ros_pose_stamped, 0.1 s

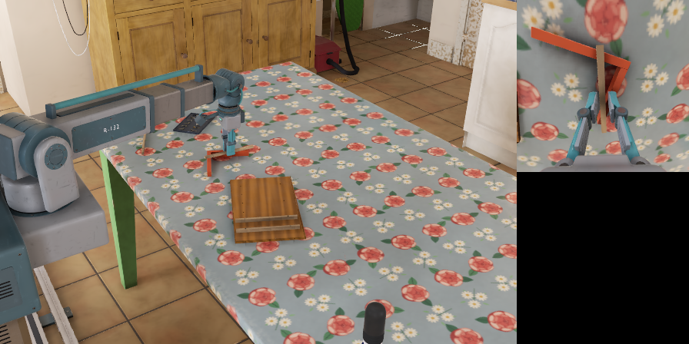R 660 266 35, 0 9 -100, 10 99 9, 18. Base. Camera -121 -1232 914, 44 75 -50, 86 -52 -2
pose: {position: {x: 0.6604, y: 0.2665, z: 0.0354}, orientation: {x: -0.050, y: -0.998, z: -0.044, w: 0.001}}
gripper: {position: 0.0178}
base: {forward: 0.0000, left: 0.0000, turn_left: 0.000}

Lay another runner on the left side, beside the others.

pose: {position: {x: 0.6605, y: 0.2643, z: 0.0353}, orientation: {x: -0.049, y: -0.990, z: -0.130, w: -0.004}}
base: {forward: 0.0000, left: 0.0002, turn_left: 0.000}
